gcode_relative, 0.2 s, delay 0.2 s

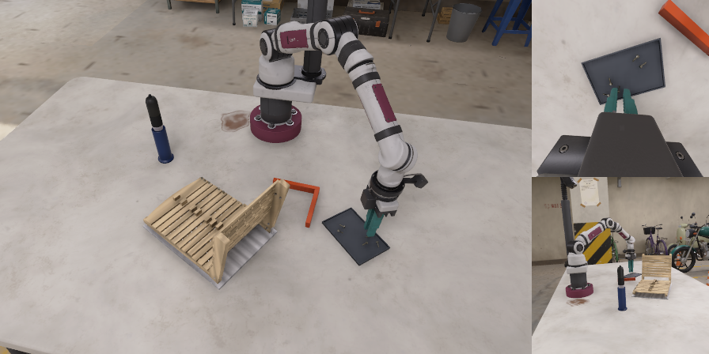R 396 312 37, -3 -3 -100, -93 -36 4, 10. Camera 993 191 765, -69 -16 -70, -22 98 -1

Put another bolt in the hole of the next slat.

G4 P0
